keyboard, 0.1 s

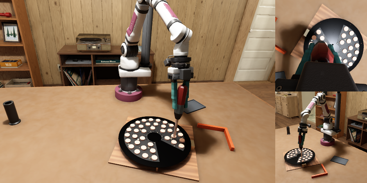R 169 325 539, 8 96 -25, -95 0 -30, 32. Camera 520, 2 46 89, 100 -4 0

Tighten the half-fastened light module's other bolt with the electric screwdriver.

> x12
